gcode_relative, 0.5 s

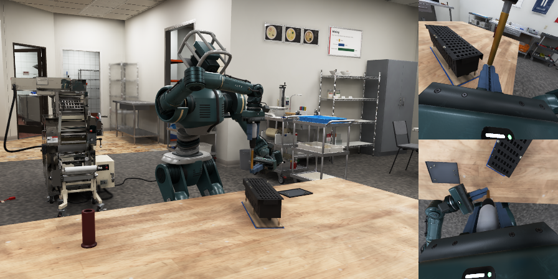R 406 -26 280, 0 0 -100, 0 -100 0, 35. L 406 -15 124, 9 -98 -16, -100 -9 0, 2. Base. Camera 1454 -1353 502, -70 70 -14, 71 71 2

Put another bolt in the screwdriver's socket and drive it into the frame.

T1 G91 G1 X-0.1 Y0.0 Z-1.1 A0.0 B0.0 C0.0 S0.0
T2 G91 G1 X0.1 Y-2.1 Z-1.5 A-9.3 B-0.9 C0.0 S3.7
